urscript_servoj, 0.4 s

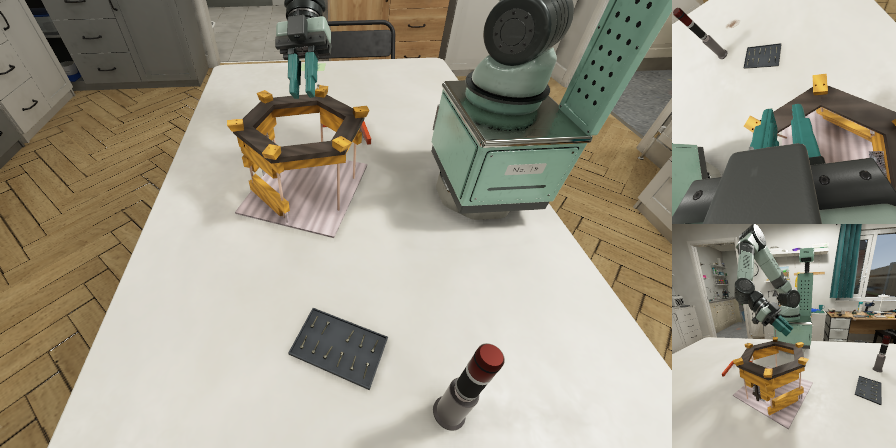R joints 49 34 40 117 38 50 -115, 417 8 293, 8 75 -66, 96 -23 -15, 20. Camera 395 648 584, -4 -70 -72, -100 7 -1
servoj([0.8570, 0.5947, 0.6897, 2.0474, 0.6550, 0.8643, -1.9988])
rq_move(201)

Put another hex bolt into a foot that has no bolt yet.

servoj([0.5058, 0.5759, 0.6199, 2.0316, 0.5727, 0.6780, -1.6770])
